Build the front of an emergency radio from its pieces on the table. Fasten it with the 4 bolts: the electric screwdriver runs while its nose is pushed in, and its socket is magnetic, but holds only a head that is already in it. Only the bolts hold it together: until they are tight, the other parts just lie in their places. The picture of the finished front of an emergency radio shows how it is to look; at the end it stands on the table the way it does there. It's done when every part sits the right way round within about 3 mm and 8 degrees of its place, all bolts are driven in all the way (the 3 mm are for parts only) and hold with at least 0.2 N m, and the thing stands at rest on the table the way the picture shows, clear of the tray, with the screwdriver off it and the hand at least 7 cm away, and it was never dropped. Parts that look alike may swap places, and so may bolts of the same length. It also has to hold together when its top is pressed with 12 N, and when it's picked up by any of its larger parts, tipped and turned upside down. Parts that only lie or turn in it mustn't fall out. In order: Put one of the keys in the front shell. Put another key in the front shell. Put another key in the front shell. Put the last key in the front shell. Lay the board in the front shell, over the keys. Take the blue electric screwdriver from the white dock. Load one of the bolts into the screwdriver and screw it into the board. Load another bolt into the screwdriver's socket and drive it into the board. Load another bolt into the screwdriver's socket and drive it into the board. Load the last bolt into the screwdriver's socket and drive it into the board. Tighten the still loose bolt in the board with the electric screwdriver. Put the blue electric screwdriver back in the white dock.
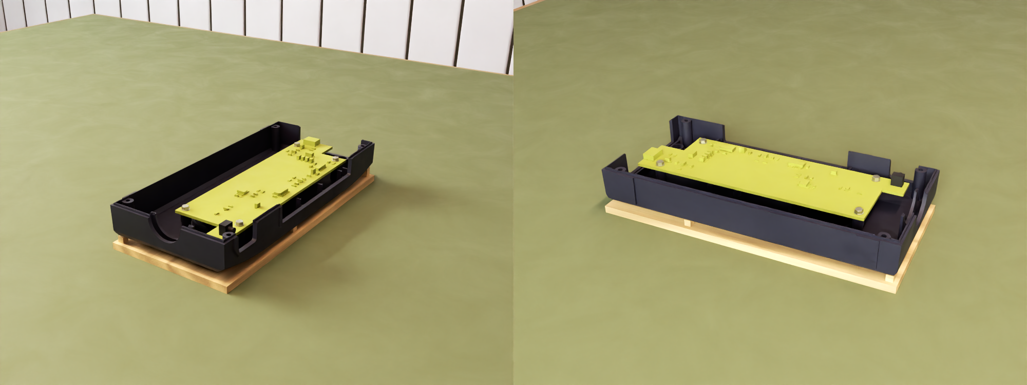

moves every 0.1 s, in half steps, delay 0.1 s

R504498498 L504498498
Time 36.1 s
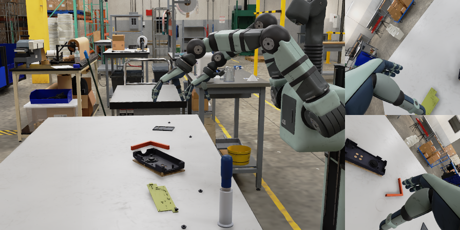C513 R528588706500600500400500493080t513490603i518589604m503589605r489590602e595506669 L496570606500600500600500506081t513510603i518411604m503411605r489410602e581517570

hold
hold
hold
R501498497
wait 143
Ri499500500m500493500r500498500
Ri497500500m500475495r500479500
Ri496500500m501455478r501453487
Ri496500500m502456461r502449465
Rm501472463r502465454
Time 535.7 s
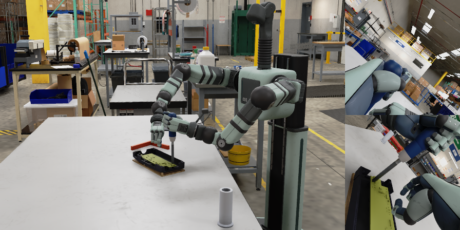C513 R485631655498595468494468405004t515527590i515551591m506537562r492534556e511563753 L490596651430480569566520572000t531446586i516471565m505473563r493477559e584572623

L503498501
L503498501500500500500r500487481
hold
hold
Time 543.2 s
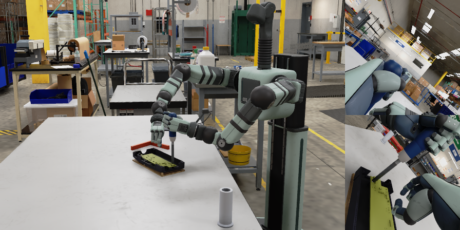C513 R485630655498595468494468405004t515527590i515551591m506537562r492534556e511564754 L490596651430480569566520572000t531446586i517471565m505473563r493477560e584572623

hold
hold
hold
hold
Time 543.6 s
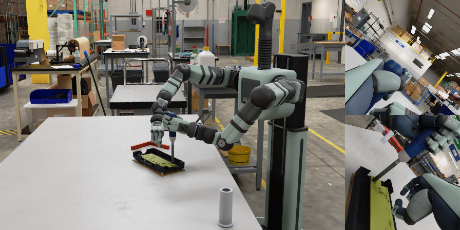C513 R485631655498595468494468405004t515527590i515551591m506537562r492534556e511564754 L490596651430480569566520572000t531446586i517471565m505473563r493477560e584572623

hold
hold
Lr500487481
hold
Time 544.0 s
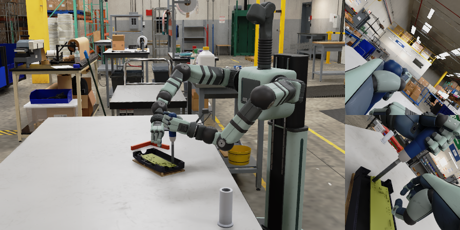C513 R485631655498595468494468405004t515527590i515551591m506537562r492534556e511564754 L490596651430480569566520572000t531446586i517471565m505473563r493477560e584572623

hold
hold
Li500493477
Lr499487481
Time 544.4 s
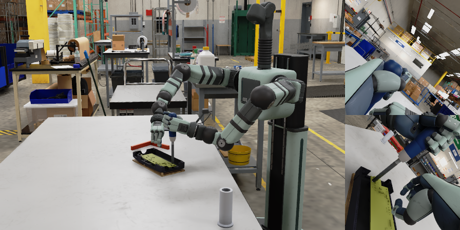C513 R485631655498595468494468405004t515527590i515551591m506537562r492534556e511564754 L490596651430480569566520572000t531446586i517471565m505473563r493477560e584572623

L501502502
L501506502
L502506504
L502506504r498487481
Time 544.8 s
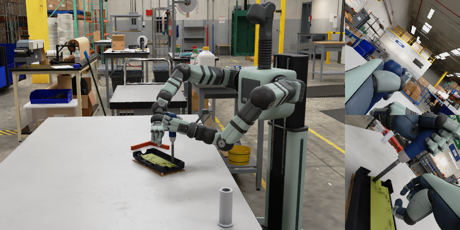C513 R485630655498595468494468405004t515527590i515551591m506537562r492534556e511564754 L490597651430480569566520572000t531446586i516471565m505473563r493477560e584572623

L499506503m501491481
L499508503
hold
hold
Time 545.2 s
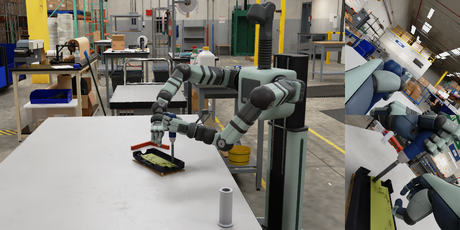C513 R485630655498595468494468406004t515527590i515551591m506537562r492534556e511564754 L490597652430481569566520572000t531446586i516471565m505473563r493477559e584573623

hold
Lm500491481
hold
hold
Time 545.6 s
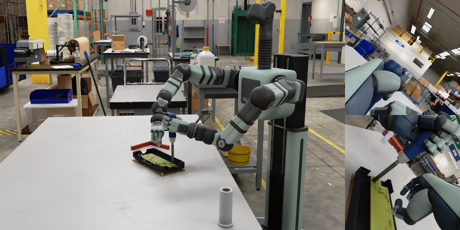C513 R485631655498595468494468405004t515527590i515551591m506537562r492534556e511564754 L490597652430481569566520572000t531446586i516471565m505473563r493477559e584573623

hold
L501506502
hold
hold
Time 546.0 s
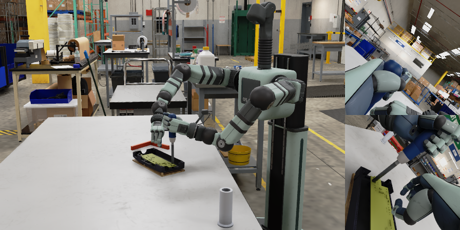C513 R485630655498595468494468405004t515527590i515551591m506537562r492534556e511564754 L490597652430481569566520572000t531446586i516471565m505473563r493477559e584573623

hold
hold
hold
L503506501
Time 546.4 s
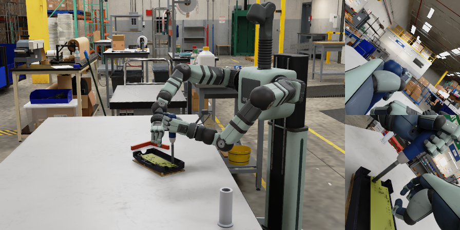C513 R485630655498595468494468405004t515527590i515551591m506537562r492534556e511564754 L490597652430481569566520572000t531446586i516471565m505473563r493477559e584573623

hold
hold
hold
hold
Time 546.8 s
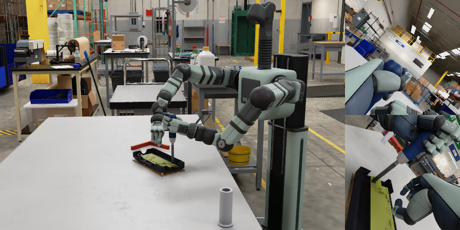C513 R485630655498595468494468405004t515527590i515551591m506537562r492534556e511564754 L490598652430481569566520572000t531446586i516471565m505473563r493477559e584573623

L501506502
Lr499487481
Lm500491481
hold
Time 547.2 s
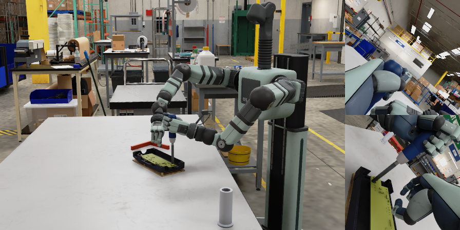C513 R485630655498595468494468405004t515527590i515551591m506537562r492534556e511564754 L490598652430481569566520572000t531446586i516471565m505473563r493477559e584573623

hold
hold
L501506502
Li501493477
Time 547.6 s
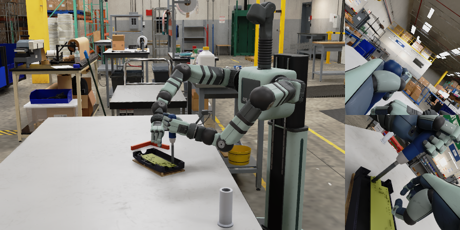C513 R485630655498595468494468405004t515527590i515551591m506537562r492534556e511564754 L490598652430481569566520572000t531446586i516471565m505473563r493477559e584573623

hold
hold
L503506501
hold
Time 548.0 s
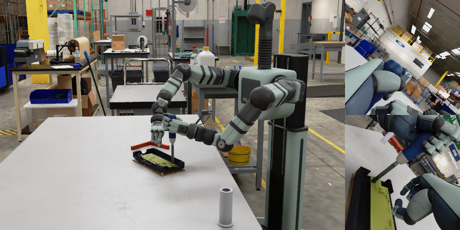C513 R485630655498595468494468405004t515527590i515551591m506537562r492534556e511564754 L490598652430481569566520573000t531446586i517471565m505473563r493477560e583573623

hold
hold
hold
hold
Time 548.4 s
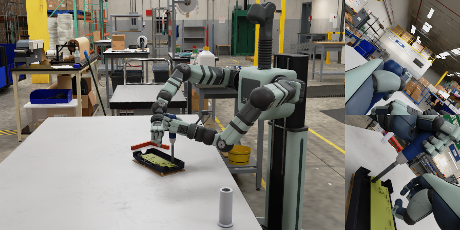C513 R485630655498595468494468405004t515527590i515551591m506537562r492534556e511564754 L490598652430481569566520572000t531446586i517471565m505473563r493477560e584573623

hold
Li500493477
Le488508508
hold
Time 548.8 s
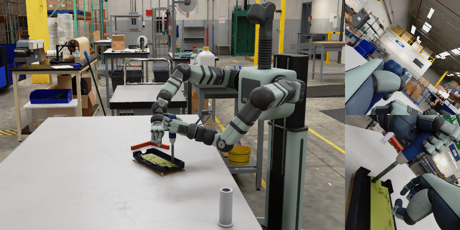C513 R485630655498595468494468405004t515527590i515551591m506537562r492534556e511564754 L490598652430481569566520572000t531446586i517471565m505473563r493477560e584573623

hold
L501506502
L503500501
L502498499
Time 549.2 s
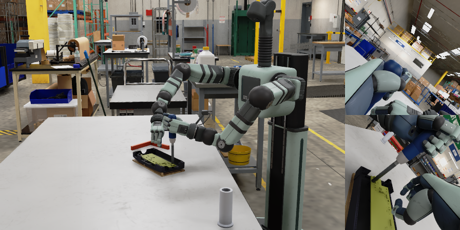C513 R485631655498595468494468405004t515527590i515551591m506537562r492534556e511563753 L490598652430481569566520572000t531446586i516471565m505473563r493477560e583572624

L497498499502500499500
L487500500503500492500m500490482
L473504500500500482500
L459510502500502473500
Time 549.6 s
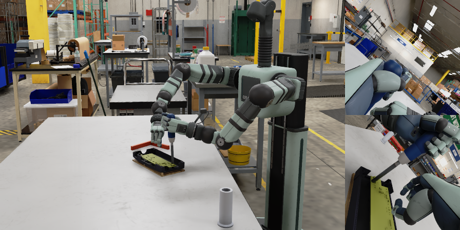C513 R485631655498595468494468405004t515527590i515551591m506537562r492534556e511563753 L488598651429484569567516573000t531446586i516471565m505473563r493477560e583571624

L450516502499500467500
L447520501500500464500
L447524501500500464500
L452526501501500466500
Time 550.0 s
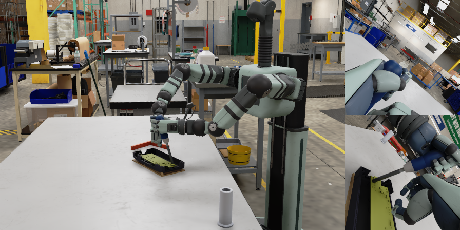C513 R485630655498595468494468405004t515527590i515551591m506537562r492534556e511563753 L477602651428501569569499572000t531446586i516471565m505473563r493477559e581562626

L462522501499498471500
L475514499499498480500t498490494
L487506500499498489500
L496498500500498496500
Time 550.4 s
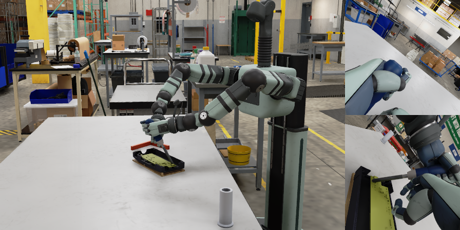C513 R485631655498595468494468405004t515527590i515551591m506537562r492534556e511563753 L469607651430515569568486572000t531446586i516471565m505473563r493477559e577557631

L500490500
L503488501
hold
hold
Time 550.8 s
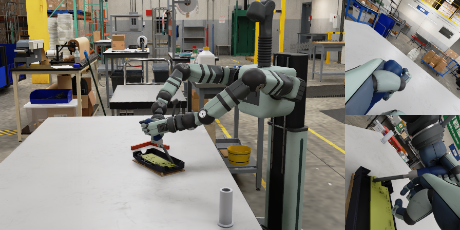C513 R485631655498595468494468405004t515527590i515551591m506537562r492534556e511563754 L469606651429516569567485573000t531447587i516471565m505473563r493477559e577556631

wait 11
Lm500491481
Lt497490494
hold
hold
Li501493477
hold
hold
hold
hold
hold
Lr499487480
hold
hold
hold
hold
hold
hold
hold
hold
Li500493477
Lt498490493
hold
Lm501491482
hold
hold
hold
hold
Lt497490494
hold
Lr499487481
hold
hold
hold
Lm500491481
hold
hold
hold
hold
hold
hold
hold
Li501493477
hold
hold
hold
Ri500499501
Rt500504496i499496506
Rt501508488i499492511
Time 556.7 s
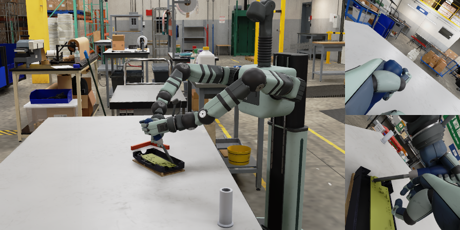C513 R485631655498595468494468405004t515528590i515551592m506537562r492534556e511563754 L469606651429516569567485573000t531447586i517471565m505473563r493477559e577556631

Rt502509482i499492512
Rt502506484i500492507
Rt502503488
hold
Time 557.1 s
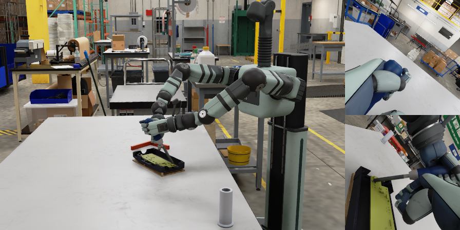C513 R485631655498595468494468405000t517537573i514544606m506537562r492534556e511563754 L469606651429516569567485573000t531447586i517471565m505473563r493477559e577556631

Ri500497499
Rt500500498
Ri500499500
Rt500500499 Li500493477
Lt498490494
R502498508
